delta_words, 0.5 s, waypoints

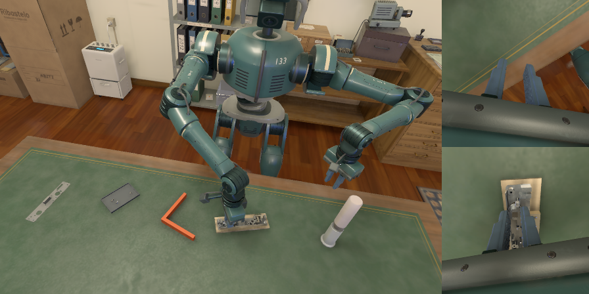R 71 754 457, 0 100 1, -30 -1 95, 16. L 422 664 566, 0 100 1, -50 0 86, 25. Base. Camera 796, 4 68 73, 100 -6 0

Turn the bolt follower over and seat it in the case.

R down 1 close 16 L right 0
